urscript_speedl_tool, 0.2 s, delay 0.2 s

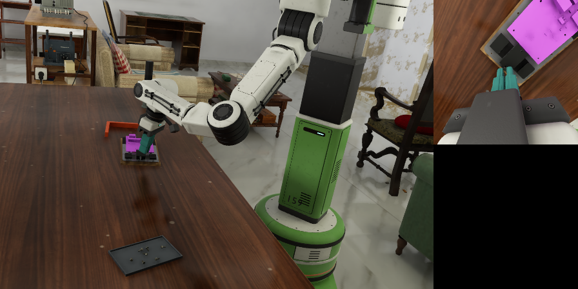R -174 569 1351, -22 97 9, 39 0 92, 6. Base. Camera 629, 5 36 93, 99 -13 0

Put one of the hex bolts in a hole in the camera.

speedl(in_tool([-0.004, 0.001, 0.020, 0.00, 0.00, 0.00]), a=5)
rq_move(255)
set_base([0.000, 0.000, 0.00])
